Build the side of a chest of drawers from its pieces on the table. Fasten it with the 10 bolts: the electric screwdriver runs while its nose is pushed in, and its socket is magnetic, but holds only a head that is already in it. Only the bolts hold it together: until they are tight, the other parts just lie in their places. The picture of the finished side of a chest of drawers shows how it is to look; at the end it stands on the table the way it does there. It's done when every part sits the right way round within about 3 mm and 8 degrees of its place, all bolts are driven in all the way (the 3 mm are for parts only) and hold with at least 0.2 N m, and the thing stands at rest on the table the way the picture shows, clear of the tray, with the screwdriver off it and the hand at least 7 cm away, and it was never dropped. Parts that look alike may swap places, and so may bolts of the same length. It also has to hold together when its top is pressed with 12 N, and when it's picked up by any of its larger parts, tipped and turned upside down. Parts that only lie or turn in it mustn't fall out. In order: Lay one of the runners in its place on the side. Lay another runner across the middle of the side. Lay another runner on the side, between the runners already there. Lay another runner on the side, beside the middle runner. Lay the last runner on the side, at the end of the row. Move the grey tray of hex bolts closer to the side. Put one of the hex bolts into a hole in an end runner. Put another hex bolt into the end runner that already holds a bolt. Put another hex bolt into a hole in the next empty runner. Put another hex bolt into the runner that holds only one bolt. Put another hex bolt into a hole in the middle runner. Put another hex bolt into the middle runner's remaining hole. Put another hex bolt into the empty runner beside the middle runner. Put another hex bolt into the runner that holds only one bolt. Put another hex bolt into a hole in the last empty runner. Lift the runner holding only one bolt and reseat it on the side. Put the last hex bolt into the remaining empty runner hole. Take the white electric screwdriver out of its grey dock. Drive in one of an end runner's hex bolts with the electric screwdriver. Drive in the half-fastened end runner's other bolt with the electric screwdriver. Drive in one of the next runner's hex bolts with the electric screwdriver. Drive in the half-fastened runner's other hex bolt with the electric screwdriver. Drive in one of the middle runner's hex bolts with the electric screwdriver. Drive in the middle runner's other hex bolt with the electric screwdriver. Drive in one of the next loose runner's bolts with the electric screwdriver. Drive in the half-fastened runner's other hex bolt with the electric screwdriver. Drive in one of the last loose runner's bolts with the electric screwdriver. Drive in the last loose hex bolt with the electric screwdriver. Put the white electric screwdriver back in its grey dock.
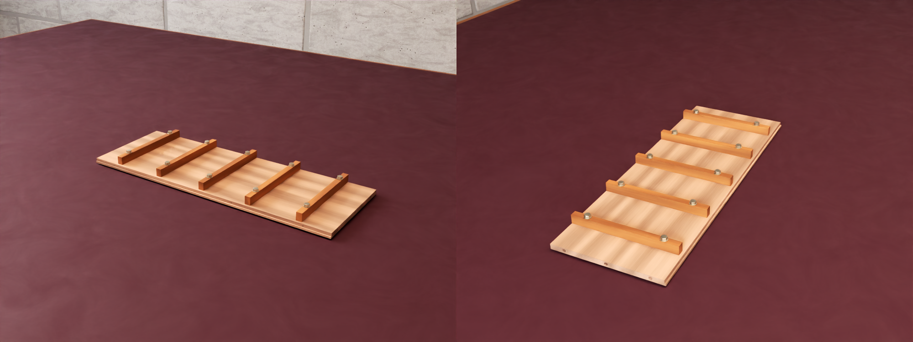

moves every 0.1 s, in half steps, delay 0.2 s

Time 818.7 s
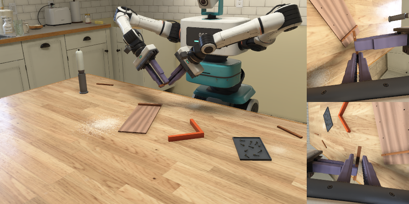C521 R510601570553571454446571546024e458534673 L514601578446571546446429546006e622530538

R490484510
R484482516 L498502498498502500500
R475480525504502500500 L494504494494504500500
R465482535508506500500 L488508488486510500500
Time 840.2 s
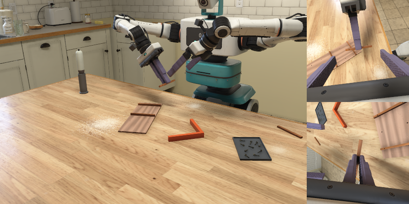C521 R513601574548577459441563550008e455544672 L523585564446571545564501577126e636540535

L463554535508500504500
L465552533506500504500
L469540529e470508495
L477528521
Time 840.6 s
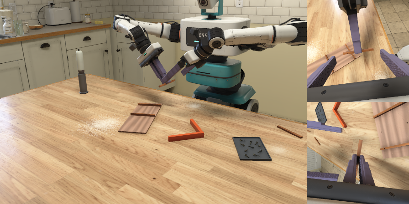C521 R513601574548578459441563550008e455544672 L517594569444567548564499577126e630544534

L484516512500500502500
L490510506
hold
L500502502
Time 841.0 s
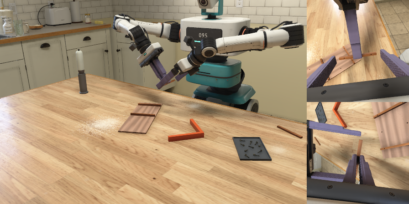C521 R513601574548577459441563550008e455544672 L511601574443566549565499576126e625546533

L500500500500500500476
L500500500
hold
hold
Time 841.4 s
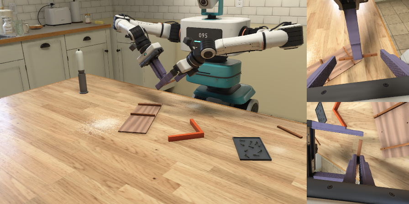C521 R513601574548577459441563550008e455544672 L511601575443566549565499576126e624546533

hold
hold
hold
L500500500500500500493
L500500500500500500504
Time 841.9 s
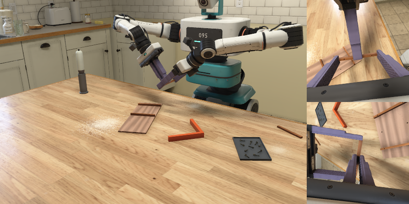C521 R513601574548577459441563550008e455544672 L511601575443566549565499576107e624546533

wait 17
R500500500500500502516
hold
hold
hold
hold
hold
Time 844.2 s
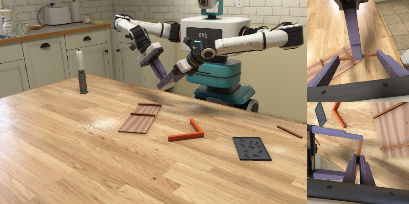C521 R513601574548578459440563550021e455543672 L511601575443566549565499576107e624546533

hold
R498498502
R496494504
R492486508
R488480510
R482478515 L496502500496502500500
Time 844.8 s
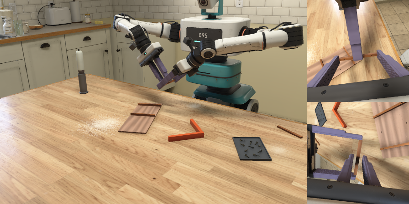C521 R512600574548578459440563550024e455543673 L511601575443566549565499576107e624546533

R473476523 L492504498492504500500
R463480535504500502500e497490538 L488508494484510498500
R453486545506500506500 L484514490476516497500
R442496554506500508500 L476520487466524495500
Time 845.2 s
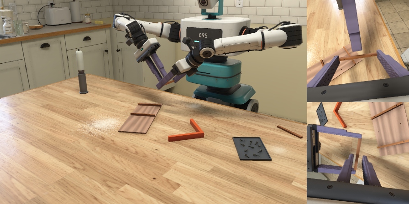C521 R508595578547578459440563550024e455543677 L510602574444567548566501575107e623546533

R436504564508500508500 L468524485460530493500
R432506570510500508500 L464524483456534491500
R428508572510500510500 L467526481456538491500
R426510572510500512500 L465528479458542489500
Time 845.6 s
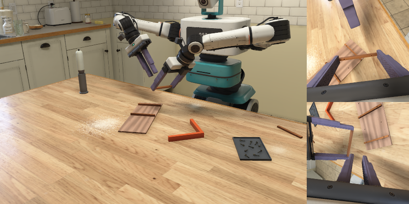C521 R496594590543582462437557553024e454542689 L505606572455580540579515560107e610541535

R428512572510498510500e507504550 L465528479460544485500e405484543
R426512570510500510500 L465528481460544483500
R426512570512500512500 L465526481462544483500
R428512570512500510500 L466528483468542483500
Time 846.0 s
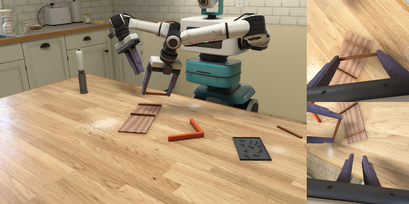C521 R479596606537587468433549556024e455545702 L497612567474594524595520526107e589537542

R432512566510500510500 L470530483475538481500
R442508558508500510500 L476530487480530483500
R453506547508500508500 L480530491486524490500
R467504533 L488528494490516494500
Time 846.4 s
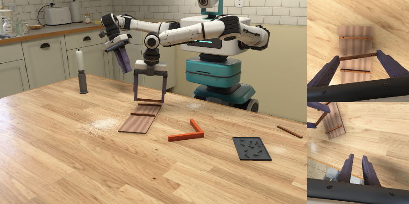C521 R463599621529592474430539560024e457548711 L490618563493600506599507490107e570540555

R479502521504500504500 L494526496494508496500
R490502512 L496518500
L500512500
hold
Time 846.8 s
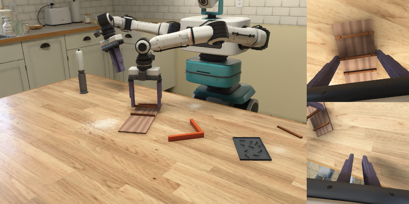C521 R455600629525594478428534561024e458549715 L488624562501600499597499477107e562545561

L500502500
hold
hold
hold
hold
